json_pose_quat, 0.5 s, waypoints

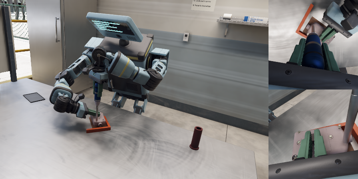R 498 11 52, -59 72 -37, 77 64 1, 7. L 553 35 206, 1 -1 -100, -49 -87 0, 33. Base. Camera 1410 498 603, -90 -28 -35, -33 94 10
{"right": {"position": [0.498, 0.011, 0.052], "rotation": [0.507, -0.348, -0.750, -0.242], "gripper": 0.007}, "left": {"position": [0.553, 0.035, 0.206], "rotation": [0.002, 0.967, -0.255, 0.007], "gripper": 0.033}, "base": [0.000, 0.000, 0.000]}

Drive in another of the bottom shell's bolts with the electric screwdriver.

{"right": {"position": [0.498, 0.012, 0.049], "rotation": [0.508, -0.350, -0.750, -0.238], "gripper": 0.000}, "left": {"position": [0.553, 0.035, 0.201], "rotation": [0.000, 0.967, -0.255, 0.000], "gripper": 0.000}}
